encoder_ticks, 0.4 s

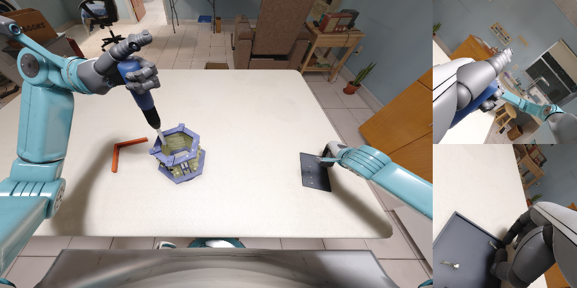R joints 4 64 -16 120 16 -69 69, 448 -429 11, 4 -10 -99, 89 -45 8, 3, tips 18 34 107, 18 60 108, 6 43 74. L joints 46 35 -11 112 131 -78 47, 365 119 387, -77 -64 2, -64 77 3, 0, tips 67 -94 80, 22 -48 82, 5 -42 78. Torso joints 242. Base. Head 0 55. Camera 168 0 524, 57 0 -82, 0 -100 0
2090,2780,1870,3411,2231,1260,2828,3,18,34,107,18,60,108,6,43,74,2569,2451,1921,3324,3538,1159,2583,0,67,-94,80,22,-48,82,5,-42,78,242,0,0,2048,2049,2675

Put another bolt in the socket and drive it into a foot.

2090,2780,1870,3411,2231,1260,2828,3,18,34,107,18,60,108,7,44,74,2569,2450,1925,3324,3540,1159,2577,0,64,-96,80,22,-46,78,5,-42,75,242,0,0,2048,2049,2675
